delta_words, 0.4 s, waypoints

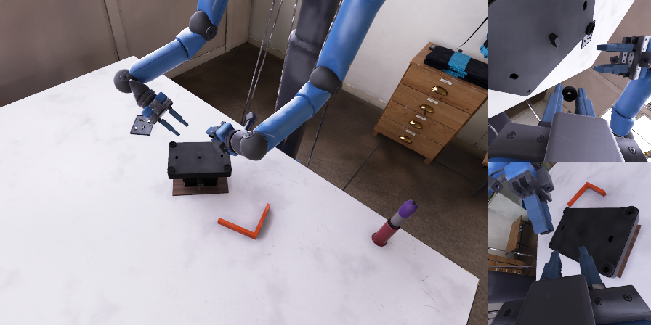R -151 669 723, 79 48 -38, -60 48 -64, 31. L -42 664 698, -53 50 69, -56 -81 17, 24. Base. Camera 835, 7 75 66, 100 -9 0

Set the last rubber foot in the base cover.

R left 60 down 27 away 39 tipaway 12 cw 10 tipleft 16 close 22 L right 19 down 21 away 33 tipnear 25 cw 22 tipright 4 close 24 B500500500
